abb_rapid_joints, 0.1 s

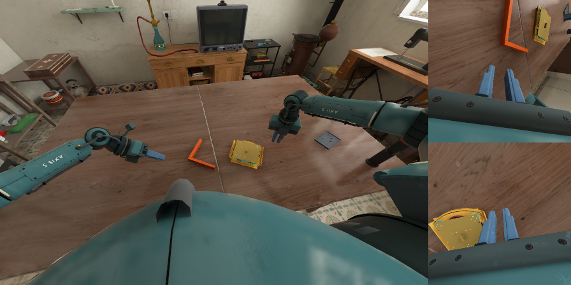R joints 72 62 -91 88 -99 73 57, 467 -380 76, 0 -1 -100, -49 -87 1, 13. L joints 51 50 -70 92 -73 56 -8, 460 137 94, 0 -71 -71, -50 -61 61, 20. Torso joints 414. Base. Camera 104 -15 577, 62 -12 -77, -20 -98 0
T_ROB_R: MoveAbsJ [71.6,61.9,-91.1,88.2,-99.1,72.7,57.4], vmax, fine, tool0;
T_ROB_R: g_MoveTo 12.6;
T_ROB_L: MoveAbsJ [50.9,50.3,-69.6,91.5,-72.6,55.6,-7.5], vmax, fine, tool0;
T_ROB_L: g_MoveTo 19.9;
Set_torso [414.3];
Set_base [0.0,0.0,0.0];

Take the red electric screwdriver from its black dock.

T_ROB_R: MoveAbsJ [71.6,62.0,-91.1,88.3,-99.1,72.7,57.4], vmax, fine, tool0;
T_ROB_L: MoveAbsJ [50.9,50.3,-69.6,91.6,-72.7,55.5,-7.5], vmax, fine, tool0;
Set_base [-0.5,-26.8,0.0];
